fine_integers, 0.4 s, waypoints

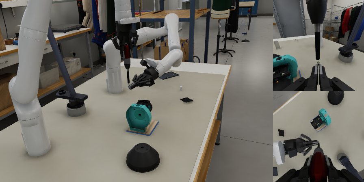R 298 77 337, 0 0 -100, -57 -82 0, 30. L 310 99 160, -48 -83 -27, -87 50 0, 2. Camera 821 -890 605, -41 82 -39, 90 42 -6
29793,7670,33671,-29964,9371,38,2991,30985,9893,15953,9511,-16531,7238,166

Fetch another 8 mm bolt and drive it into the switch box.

29716,7913,32962,-29970,9372,36,20,30983,9890,15957,9513,-16532,7238,0
